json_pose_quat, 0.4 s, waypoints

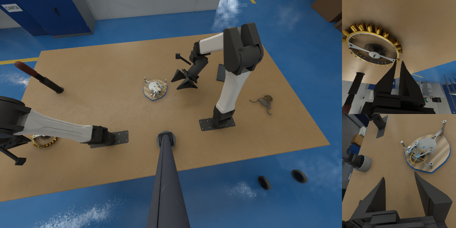R 292 -95 96, -38 70 -61, 92 25 -29, 75. L 99 684 45, 38 25 -89, -45 89 5, 13. Camera -103 -9 621, 38 -6 -92, -15 -99 0
{"right": {"position": [0.292, -0.095, 0.096], "rotation": [0.416, -0.594, -0.672, -0.150], "gripper": 0.075}, "left": {"position": [0.099, 0.684, 0.045], "rotation": [0.220, -0.220, 0.947, 0.079], "gripper": 0.013}}

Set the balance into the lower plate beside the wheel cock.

{"left": {"position": [0.105, 0.686, 0.018], "rotation": [0.224, -0.225, 0.946, 0.069]}}
